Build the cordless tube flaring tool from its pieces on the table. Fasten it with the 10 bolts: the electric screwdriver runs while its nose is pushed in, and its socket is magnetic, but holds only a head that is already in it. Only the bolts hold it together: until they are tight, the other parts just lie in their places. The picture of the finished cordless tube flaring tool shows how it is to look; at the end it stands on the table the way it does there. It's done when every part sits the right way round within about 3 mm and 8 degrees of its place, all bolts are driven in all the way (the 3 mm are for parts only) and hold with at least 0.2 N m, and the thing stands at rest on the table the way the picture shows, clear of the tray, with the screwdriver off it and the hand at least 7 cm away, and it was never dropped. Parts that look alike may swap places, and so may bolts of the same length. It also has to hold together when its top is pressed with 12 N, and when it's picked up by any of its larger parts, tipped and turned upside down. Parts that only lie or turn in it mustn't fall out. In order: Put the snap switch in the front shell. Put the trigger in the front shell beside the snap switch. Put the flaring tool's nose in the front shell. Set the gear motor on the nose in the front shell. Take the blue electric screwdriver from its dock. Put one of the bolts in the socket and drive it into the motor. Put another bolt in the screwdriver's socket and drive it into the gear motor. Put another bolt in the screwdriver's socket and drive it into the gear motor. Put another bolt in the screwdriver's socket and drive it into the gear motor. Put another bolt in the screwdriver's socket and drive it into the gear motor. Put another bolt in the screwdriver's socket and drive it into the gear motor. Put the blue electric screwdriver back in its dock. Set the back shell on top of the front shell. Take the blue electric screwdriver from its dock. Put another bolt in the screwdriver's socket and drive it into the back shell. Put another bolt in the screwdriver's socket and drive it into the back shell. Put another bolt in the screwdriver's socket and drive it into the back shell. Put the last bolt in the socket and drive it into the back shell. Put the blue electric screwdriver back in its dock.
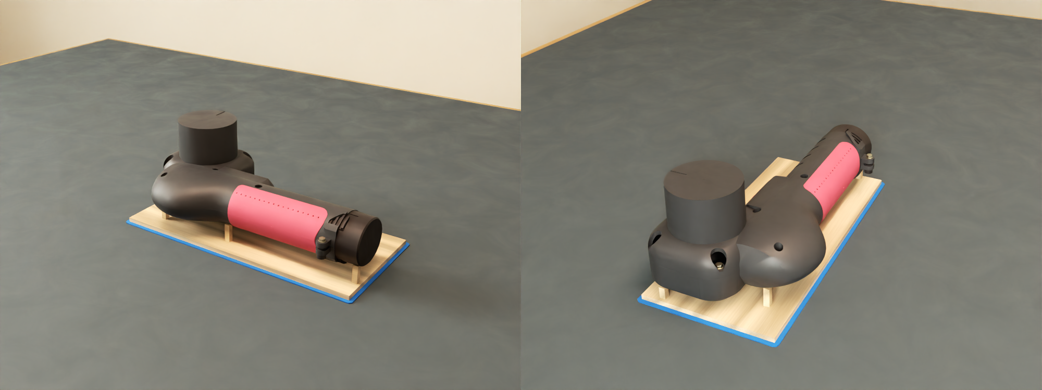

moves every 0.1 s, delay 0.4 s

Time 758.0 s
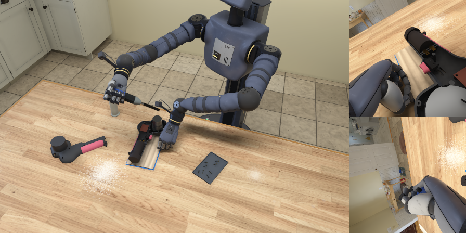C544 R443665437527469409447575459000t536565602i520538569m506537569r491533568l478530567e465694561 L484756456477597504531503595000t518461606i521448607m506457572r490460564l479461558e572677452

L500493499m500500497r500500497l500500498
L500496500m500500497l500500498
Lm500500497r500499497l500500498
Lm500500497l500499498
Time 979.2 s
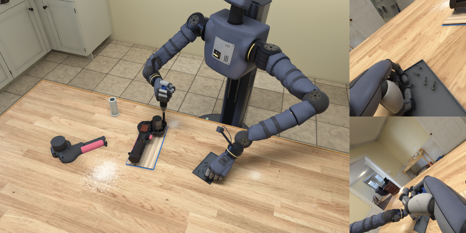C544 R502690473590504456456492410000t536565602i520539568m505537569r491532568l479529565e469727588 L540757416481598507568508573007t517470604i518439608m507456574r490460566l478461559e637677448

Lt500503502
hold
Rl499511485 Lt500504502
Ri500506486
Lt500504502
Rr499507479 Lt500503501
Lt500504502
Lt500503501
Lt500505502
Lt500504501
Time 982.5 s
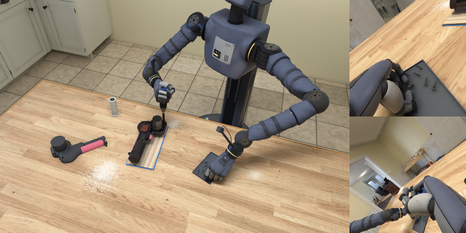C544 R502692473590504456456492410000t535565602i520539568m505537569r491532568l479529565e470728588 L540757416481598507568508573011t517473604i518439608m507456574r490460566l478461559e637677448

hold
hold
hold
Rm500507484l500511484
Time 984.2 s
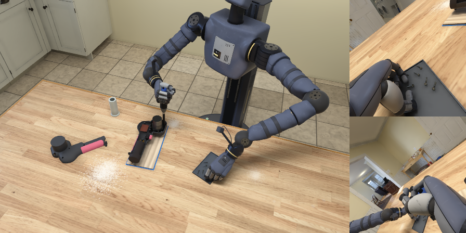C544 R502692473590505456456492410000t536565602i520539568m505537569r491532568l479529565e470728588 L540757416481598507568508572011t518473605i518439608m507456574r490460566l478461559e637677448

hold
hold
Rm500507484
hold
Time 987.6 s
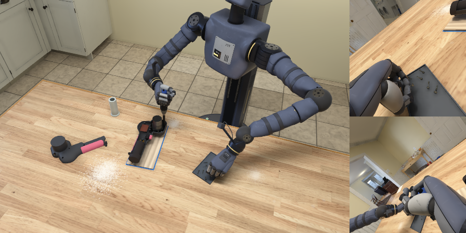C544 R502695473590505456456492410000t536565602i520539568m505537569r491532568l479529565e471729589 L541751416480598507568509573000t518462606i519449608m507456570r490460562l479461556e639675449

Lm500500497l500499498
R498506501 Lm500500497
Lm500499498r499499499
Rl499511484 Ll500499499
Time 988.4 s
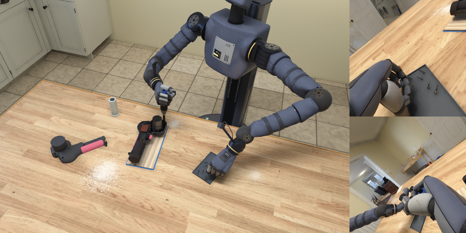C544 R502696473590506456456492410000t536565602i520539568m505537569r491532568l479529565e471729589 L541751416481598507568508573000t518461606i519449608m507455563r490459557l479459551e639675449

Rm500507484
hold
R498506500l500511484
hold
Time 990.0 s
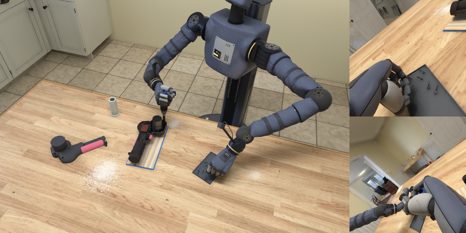C544 R502696473590506456456492410000t536565602i520539568m505537569r491532568l479529565e471730589 L541751416480598507568508573000t518461606i519449608m507455563r490457556l478458551e639675449

R498506499l499511485
hold
R499506499
Rt499505497
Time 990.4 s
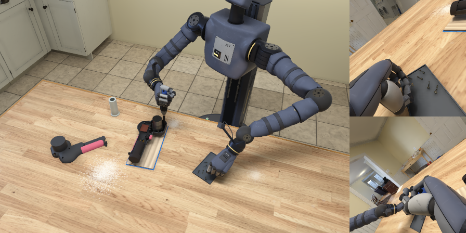C544 R502697473590505456456492410000t536565602i520539568m506537569r491532568l479529565e471730589 L541751416481598507568508573000t518461606i519449608m507455563r490457556l478458551e639675449

hold
R498506500
hold
hold
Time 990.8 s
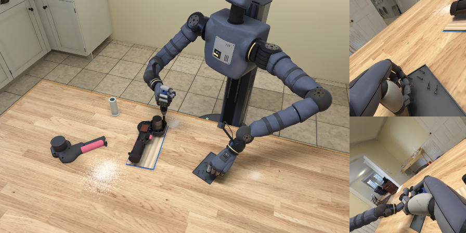C544 R502697473590506456456492410000t536565602i520539568m506537569r491532567l479529565e471730589 L541751416481598507568508573000t518461606i519449608m507455563r490457556l478458551e639675449

hold
hold
hold
hold
hold
Rt498506497
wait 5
Rt498506496
hold
Rl499511484
Lt503486490
hold
hold
Rt498506496
R498503500 L498499501
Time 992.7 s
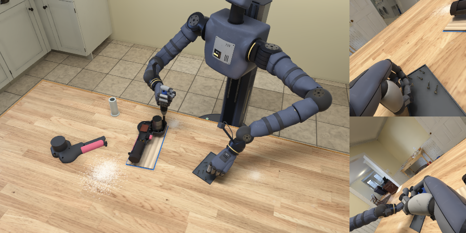C544 R502697473590506456456492410000t536565602i520539568m506537569r491532568l479529565e471730589 L541751416480598507568508573000t518461606i519449608m507455563r490457556l478458551e639675449

R498497500 L496497503502498501500t502486490
R499490500 L494494506503497502500
R499485501 L492491511504496502500
R500477502 L489487515506494503500
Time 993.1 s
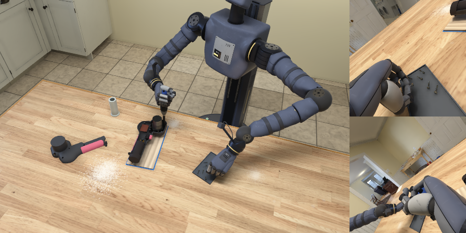C544 R502697473590506456456492410000t536565602i520539568m505537569r491532568l479529565e471729589 L541751416481598507568508573000t518461606i519449608m507455563r490457556l478458551e639675449

R501477502 L486483518508492505500
R501477501 L484482520509490505500
R501477500l500511484e491486496 L483481521510490506500i502512493
R495476496501502498500 L483481521510490506500
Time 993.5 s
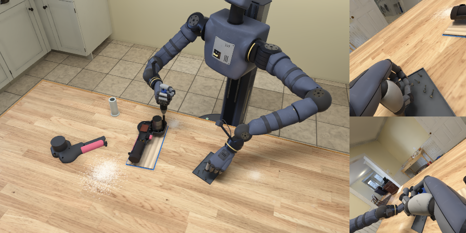C544 R502692473590505456456493410000t536565602i520539568m505537569r491532568l478528565e469727588 L537748420477597511564506577000t518461606i519449608m507455563r490457556l478458551e639675449

R484477490503505493500 L484481520510490506500
R474478484505508488500 L483481521510489506500
R468479479507510485500 L481481522511489506500
R464479477508511483500l500511485e494481487 L481480522511490506500e487494496
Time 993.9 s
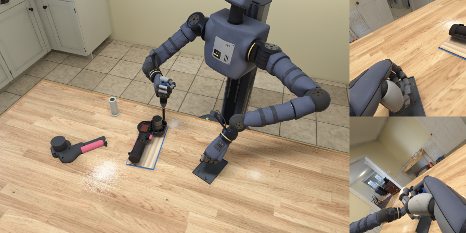C544 R502683473590505456456492410000t536565602i520539568m505537569r491532568l479528565e467723586 L531740428468593519553501585000t518461606i519449608m507455563r490457556l478458551e637674448

R463481477508512482500 L482480523510490506500t502485490
R463484477508513482500 L482480523509490506500
R463487477509514481500 L483481522510490505500
R461490477509514481500 L485483520509491505500
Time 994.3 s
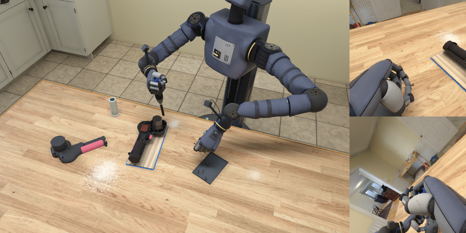C544 R492673466584494447447507416000t536565602i520539568m505537569r491532568l479529565e464717581 L523732437456585527539491592000t518462606i520449608m507455563r490457556l478458551e633674447

R459495475509513481500t498506497 L487485518508492505500
R459498475509513480500l499511485e504483479 L489487516507493504500
R461500476509513481500 L490489512505494503500
R465500478508512483500 L492491510504496503500e491495499
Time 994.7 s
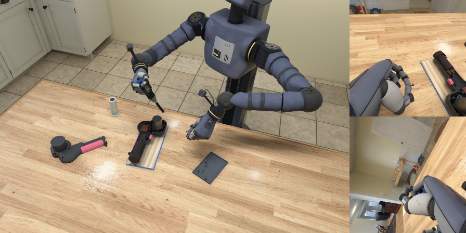C544 R475665455569479431438533429000t536565602i520539568m505537569r491532568l479529565e463710574 L514723448444577532526480594000t518461606i520449608m507455563r490457556l478458551e627672445

R471501482507510486500 L495494508503498502500
R478501487505508489500 L498497505502499501500t502485489
R485500492504506492500 L500498503
R492500496503503495500
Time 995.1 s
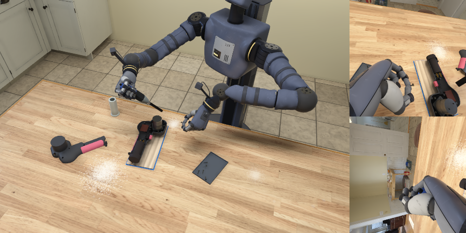C544 R456664443547471416440559446000t536565602i520539568m505537569r491532568l479529565e465703565 L508717454436570532517471594000t518461606i520449608m507455563r490457556l478458551e622671444

R497498499502501498500
R499499500502501499500 L500500500
Rt498507496
hold
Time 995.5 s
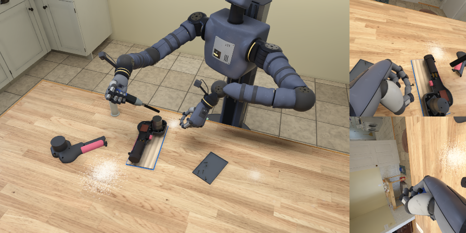C544 R445665437531470410446572457000t536565602i520539568m505537569r491532568l479529565e468697558 L507715457434567533515468594000t518461606i520449608m507455563r490457556l478458551e620670444

R501499500501500499500 L501500501500499500500
Rt498507495
L500499500i502511493
L500499500
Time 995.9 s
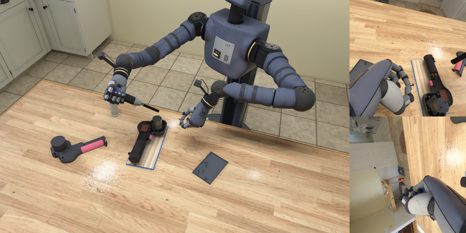C544 R444665436529471409446574459000t536565603i520539568m505537569r491532568l479529565e468696558 L507715457434567533515468594000t518461606i520449608m507455563r490457556l478458551e620670444

hold
hold
hold
hold
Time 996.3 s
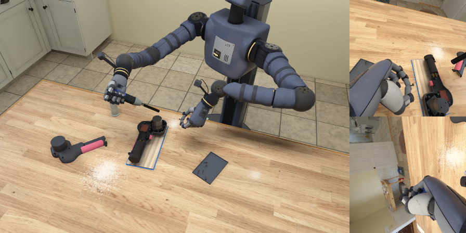C544 R444665436529471409447574460000t535565602i520539568m505537569r491532568l479529565e468696558 L507715457434567533514468594000t518461606i520449608m507455563r490457556l478458551e620670444

hold
hold
Rt499506496
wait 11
Rt498506497
hold
hold
hold
hold
hold
hold
Rt498507496
hold
hold
hold
Rt498507495
hold
hold
hold
hold
hold
hold
hold
hold
hold
hold
Li502510494
hold
hold
Lt502485488
hold
hold
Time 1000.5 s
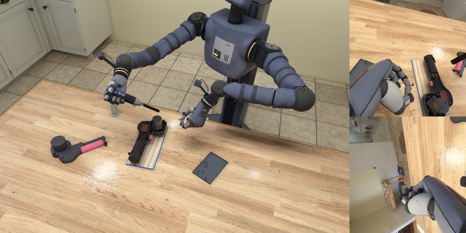C544 R444665436529471409447574460000t535565602i520539568m505537569r491532568l479529565e468696558 L507715457434567533514468594000t518461606i519449608m507455563r490457556l478458551e620670444

hold
hold
hold
hold
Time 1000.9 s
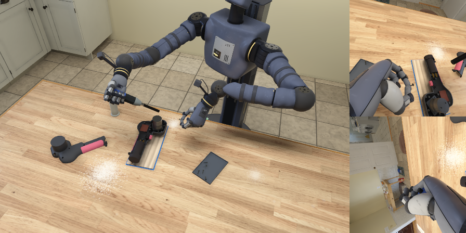C544 R444665436529471409447574460000t535565602i520539568m505537569r491532568l479529565e468696558 L507715457434567533514468594000t518461606i519449608m507455563r490457556l478458551e620670444

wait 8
Rt499506496
R502500501502501499500
R504504502505503499500
R509510503508505500500i499506486
R515517503513507499500
R519523503516510499500
R520524502516511499500e503499496
R518522502514509499500
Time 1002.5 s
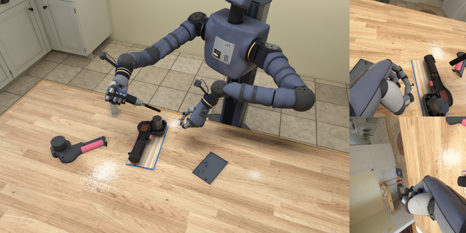C544 R446667437525477406445577466000t536565602i520539568m505537569r491532568l479529565e468696558 L507715457434567533514468594000t518461606i519449608m507455563r490457556l478458551e620670444

R516515501509505499500
R515509501505502499500
R512506501
R508504501
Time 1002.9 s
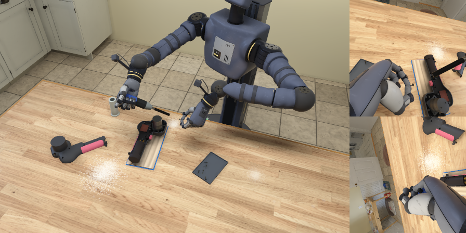C544 R452678438512496401443581489000t536565602i520539568m505537569r491532568l479529565e468697558 L507715457434567533514468594000t518461606i519449608m507455563r490457556l478458551e620670444

R504502500t498507496i500506486
hold
hold
hold
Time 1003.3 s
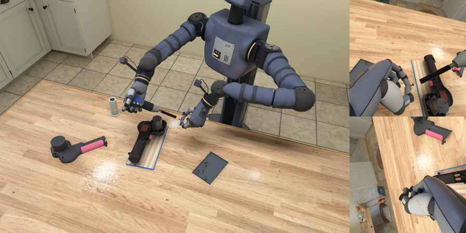C544 R458682438509501400443582496000t536565602i520539568m505537569r491532568l479529565e470699556 L507715457434567533514468594000t518461606i519449608m507455563r490457556l478458551e620670444

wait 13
Lt503484488
Ri501506486
hold
hold
Ri500506486
hold
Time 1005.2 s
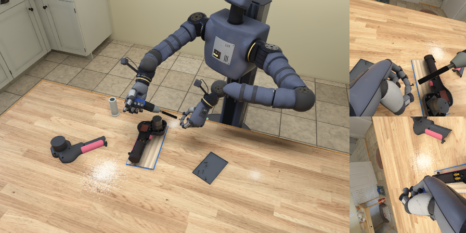C544 R458683438509501400443582496000t536565602i520539568m505537569r491532568l479529565e470699556 L507715457434567533514468594000t518461606i519449608m507455563r490457556l478458551e620670444

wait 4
Li502510495
hold
hold
Li502510494
hold
L498498501
Ri499506486r500508479 L496496502
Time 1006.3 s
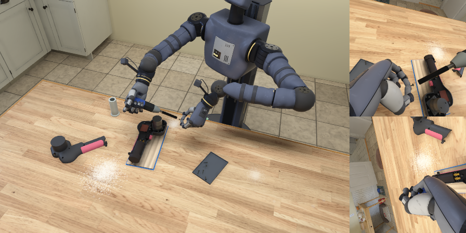C544 R458683438509501400443582496000t536565602i520539568m505537569r491532568l479529565e470699556 L507715457434567533514468594000t518461606i519449609m507455563r490457556l478458551e620670444

L496496501499500500500
L497496500
L498497500
L498497501
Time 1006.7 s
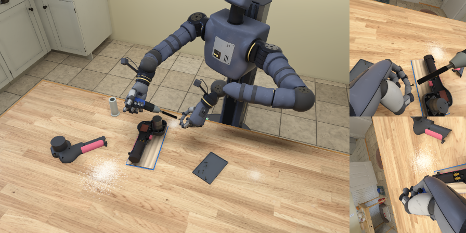C544 R458683438509501400443582496000t536565602i520539568m505537569r491532568l479529565e470699556 L506714457434567533514468594000t518461606i519449609m507455563r490457556l478458551e620670444

Rt498506496 L497498501
hold
L500499500498499500500
Ri500506486 L501499500496497500500t501488494i503513490
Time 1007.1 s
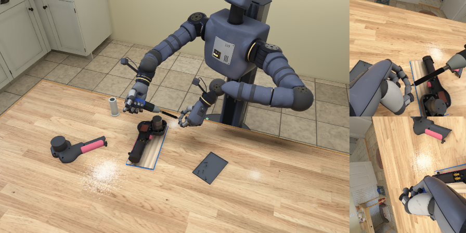C544 R458683438509501400443582496000t536565602i520539568m505537569r491532568l479529565e470699556 L505713457434568532514469594000t518461606i519449609m507455563r490457556l478458551e618669444

Rr499507479 L501500500501501500500
L501500501508505500500
L501499501504502500500t501489494i503510492
L501499502496497500500i503511492
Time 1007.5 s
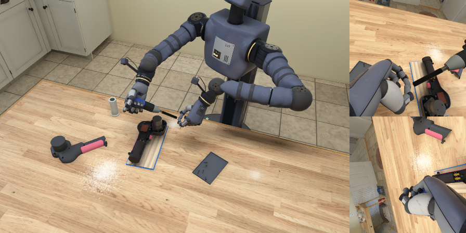C544 R458683438509501400443582496000t536565602i520539568m505537569r491532568l479529565e470699556 L504713457433568529512472595000t519459605i519450608m507455563r490457556l478458551e616669444

L500500503494497500500t501488493
hold
L500501500503502500500t501489493e502497500
L500501498508504500500
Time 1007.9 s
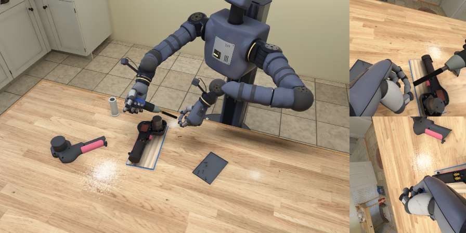C544 R458683438509501400443582496000t536565602i520539568m505537569r491532568l479529565e470699556 L505713457434568532514469594000t518458605i519450608m507455563r490457556l478458551e617669444

L501500498504502500500
L500498500497499500500
L499497501496498500500
hold
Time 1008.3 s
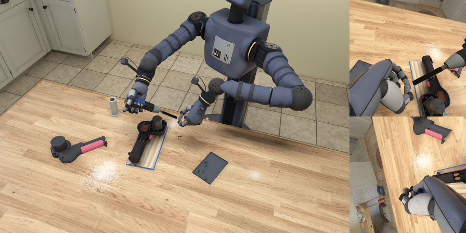C544 R458682438509501400443582496000t536565602i520539568m505537569r491532568l479529565e470698556 L504713457434567534515468593000t518458605i519450608m507455563r490457556l478458551e617669444

hold
hold
hold
hold
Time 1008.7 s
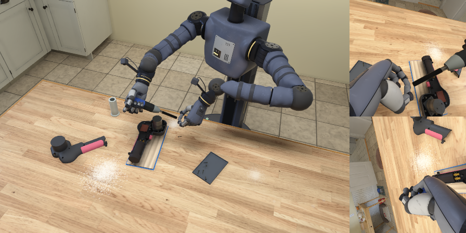C544 R458683438509501400443582496000t536565602i520539568m505537569r491532568l479529565e470698556 L504713457434568533515469594000t518458605i519450608m507455563r490457556l478458551e617669444

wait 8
L501500501
L503502501
L505503501
L505503501
L504502501
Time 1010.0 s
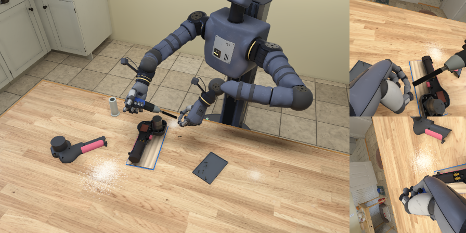C544 R458683438509501400443582496000t536565602i520539568m505537569r491532568l479529565e470698556 L504713457434568533514469594000t518458605i519450608m507455563r490457556l478458551e617668444

hold
hold
hold
Rl499511486 L501499500
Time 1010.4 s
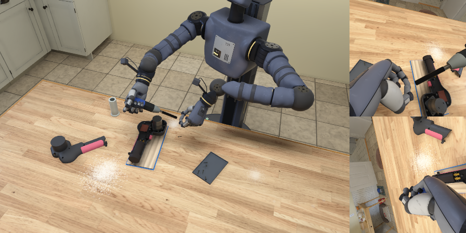C544 R458683438509501400443582496000t536565602i520539568m505537569r491532568l479529565e470698556 L506714457434567533514469594000t518458605i519450608m507455563r490457556l478458551e619669444

hold
hold
hold
hold
Ri501506486
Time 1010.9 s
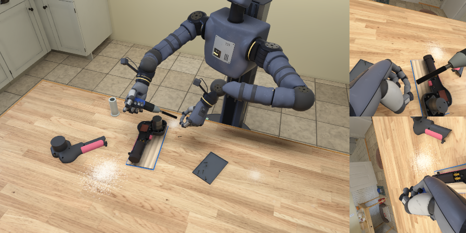C544 R458683438509501400443582496000t536565602i520539568m505537569r491532568l479529565e470698556 L506714457434568533514469594000t518458605i519450608m507455563r490457556l478458551e619669444

Rl500511485
hold
Ri500506486
hold
Rr499507479
hold
Rl499511485
hold
hold
hold
hold
Rt498507496
Ri499506486
hold
Rl499511484
hold
hold
hold
Ri500506486
hold
hold
hold
hold
hold
hold
hold
hold
hold
hold
hold
hold
Rt499506496
Rl500511484
hold
hold
hold
hold
hold
hold
hold
hold
Rt498506496
hold
hold
Rl499511485
hold
hold
hold
hold
hold
hold
hold
hold
hold
hold
hold
hold
Rr500508479
hold
hold
hold
Ri501506486
hold
hold
Ri500506486
hold
Rt498507497
Rr499507479
Rl500511485
hold
Rt498507495
hold
hold
Rt498507495i499506486
hold
hold
Rl499511485
hold
hold
hold
hold
hold
Ri500506486
Rt498506496
hold
hold
hold
Rt498506497
hold
hold
hold
hold
hold
hold
hold
hold
hold
hold
Rt499506496
hold
Rr499507479
hold
hold
hold
hold
hold
hold
hold
hold
hold
hold
hold
hold
Rt498506496
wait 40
Rr500508479
hold
hold
hold
hold
hold
hold
hold
hold
Rr499507479
hold
hold
hold
hold
hold
hold
hold
hold
hold
hold
hold
Ri501506486
hold
hold
Ri500506486
hold
hold
hold
hold
hold
Rl500511484
hold
Ri499506486
hold
hold
hold
hold
hold
Rl499511485
hold
hold
hold
Ri500506486
hold
hold
hold
hold
Rt498507496
hold
hold
hold
hold
hold
hold
hold
hold
hold
hold
hold
hold
hold
hold
hold
hold
hold
hold
hold
hold
hold
hold
Rt498506496
hold
Rr499507479
hold
hold
hold
hold
hold
hold
hold
hold
hold
hold
hold
hold
hold
hold
hold
hold
hold
hold
hold
hold
hold
hold
hold
hold
hold
Rt499507496
hold
R500498501 L501500501
R497496501 L503504501500499499500t501492495i502507494m500500502r500501502l500501501
R494494501 L505510502500498497500t500500499i500498498m499500504r500504504l501501503
R489491500499499499500t498507496 L502520508499496490500t499507501i499491500m499501505r500502508l501502507
R485488499496497499500 L498529514498493483500t499508502i499491501m499501508r500501505l500501505
R482483499493494499500 L495537518496490478500i499493501r500500503l500501503e443496500
R481479499489492499500 L496541520493489476500m500500505r500500502l500500502
R483478500488491500500 L498540521489490477500r500500502
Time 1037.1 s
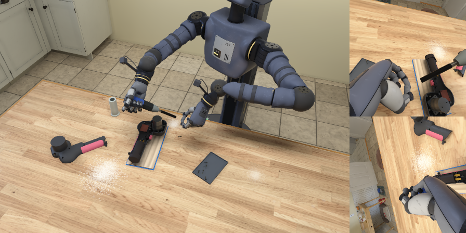C544 R457681438509501400443582496000t536565602i520539568m505537569r491532568l479529565e470697556 L508716457435569532512468594000t518458605i519449607m507455565r490458558l478459552e619670444

R485481500489492500500 L500538521486491479500r500500502l500500502e434508517
R487481500490494499500t498507495 L500532518486493484500m500500501r500500502
R490485500493495499500 L499526515488495488500
R494487500495496500500 L500518511491496492500
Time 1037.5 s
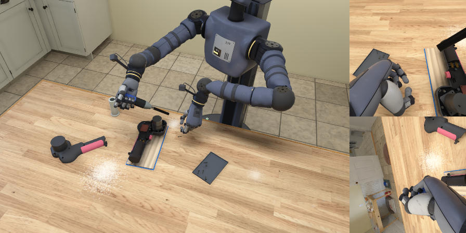C544 R450674437517489402444581481000t536565603i520539568m505537569r491532568l479529565e469695558 L507732464455587520490473596003t517466607i518440608m506456573r490460563l479461557e597669444

R496493500497497500500e499496501 L501513508494497495500
R498496500 L500507504497499498500
R499498500500500499500
hold
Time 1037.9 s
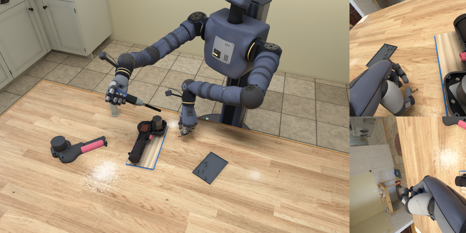C544 R444666437528474408448576462000t536565602i520539568m505537569r491532567l479529565e468695558 L508748471479598496475498597003t517466607i518439608m506456574r490460566l478461559e570675453

hold
hold
hold
hold
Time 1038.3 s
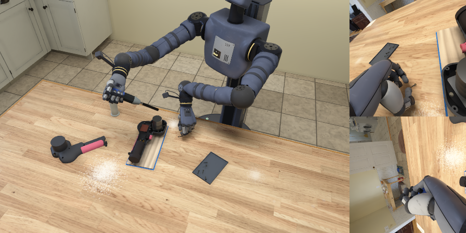C544 R443664437529471409448575459000t536565602i520539568m505537569r491532567l479529565e467694558 L508751472482598492473503596003t517466607i518439608m506456574r490460566l478461559e567677455

hold
Rr500508479l500511485
hold
Rt498506496
hold
hold
hold
hold
Rl499511485
hold
Rr499507479
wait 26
Rt499506497
L501501500
L500506498499502500500
L500511497499503500500
L500514497500503500500e500504501
L500514498500502500500
L500512500
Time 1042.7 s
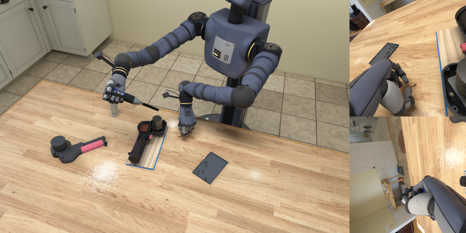C544 R443664437529471409448575459000t536565602i520539568m505537569r491532567l479529565e467694558 L508752472482598492474503596003t517466607i518439608m506456574r490460566l478461559e567677455

L500509501
L500505500
hold
Rt498507495
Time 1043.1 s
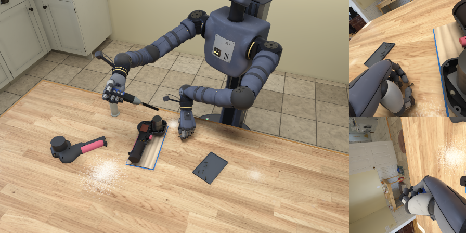C544 R443664437529471409448575459000t536565602i520539568m505537569r491532567l479529565e467694559 L508758471482598492477504597003t517466606i518439608m506456574r490460566l478461559e567680455

Lt501502502i500501500
Lt501502503
hold
Lt500497502i500505500
L500503500
Rr499507479
Lt500498501i500505500
L501503498i501505500
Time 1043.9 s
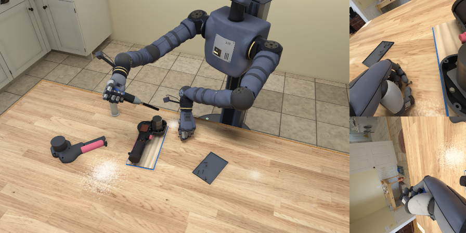C544 R443664437529471409448575459000t536566602i520539568m505537569r491532567l479529565e467694559 L508758471482598492478504597002t517465605i518440608m506456574r490460566l478461559e567680455

Rt498506496 Li501505500
Lt500498501
Lt500497501
Rt498506497
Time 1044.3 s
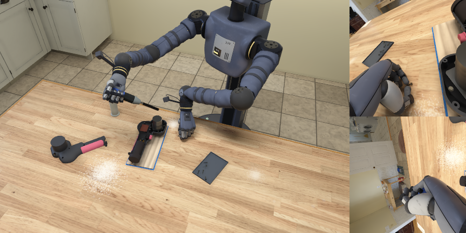C544 R443664437529471409448575459000t536566602i520539568m505537569r491532567l479529565e467694559 L507758472482598492478504597000t517463606i519444608m506456574r490460566l478461559e567680455

Lt501496501
L501501497t501498499i500503498
L501497498t501497498i501505497m500500498r500500498l501500499
L501491498m500500497r500500497l501500498
